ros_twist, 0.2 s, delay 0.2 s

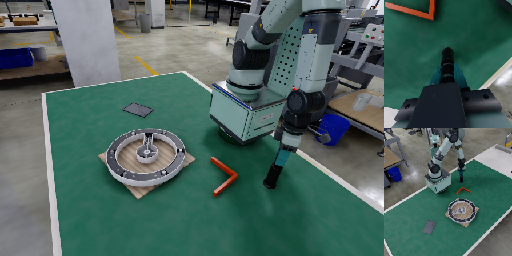R 101 302 133, 1 0 -100, -81 -59 -1, 29. Camera 659 572 616, -45 -68 -58, -85 52 6

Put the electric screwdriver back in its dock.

twist: {linear: {x: 0.000, y: 0.000, z: 0.000}, angular: {x: 0.00, y: 0.00, z: 0.00}}
gripper: {position: 0.055}
